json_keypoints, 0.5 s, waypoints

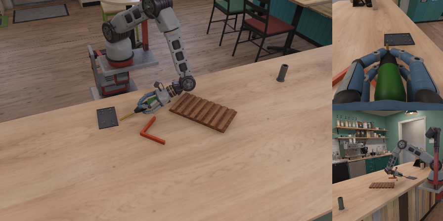R 788 -18 77, -12 -89 -44, -99 13 0, 7, tips 20 -10 145, 18 13 146, -18 13 145, -18 -11 145. Base. Camera 1757 -284 928, -70 28 -66, 38 93 0
{"arm": {"points": [801.9, 88.9, 129.9, 801.2, -19.7, 77.1, 774.9, -16.2, 77.0], "thumb": [20.4, -9.5, 144.5], "index": [18.4, 13.0, 145.8], "middle": [-18.4, 12.7, 144.8], "ring": [-18.4, -11.1, 145.1]}, "base": [0.0, 0.0, 0.000]}

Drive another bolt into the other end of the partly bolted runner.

{"arm": {"points": [802.1, 86.1, 125.2, 797.6, -22.1, 72.6, 777.8, -19.5, 72.8], "thumb": [17.5, 2.9, 138.0], "index": [18.4, -8.0, 135.9], "middle": [-18.4, -7.7, 134.7], "ring": [-18.4, 8.9, 136.1]}}
